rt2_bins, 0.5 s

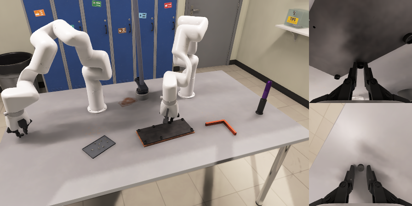R 220 -752 31, -17 -12 -98, -58 82 0, 28. L 368 66 46, -17 12 -98, -57 -82 0, 16. Camera 1318 -363 816, -80 28 -54, 32 95 2

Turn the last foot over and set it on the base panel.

0 127 128 126 128 128 128 174 128 128 127 128 128 128 167
